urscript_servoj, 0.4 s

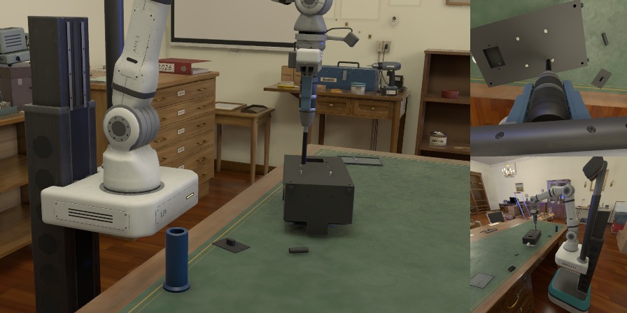R joints 1 7 101 0 72 -9, 507 -6 279, -1 0 -100, 14 -99 -1, 37. Torso joints 380. Base. Camera 793 -1250 461, -33 91 -24, 94 35 3
servoj([0.0141, 0.1217, 1.7680, -0.0004, 1.2628, -0.1521])
rq_move(170)
set_torso([0.380])
set_base([0.000, 0.000, 0.0000])

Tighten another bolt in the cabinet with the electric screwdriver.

servoj([0.0293, 0.1303, 1.7561, -0.0038, 1.2645, -0.1667])
rq_move(255)
set_base([0.000, 0.000, -0.0001])
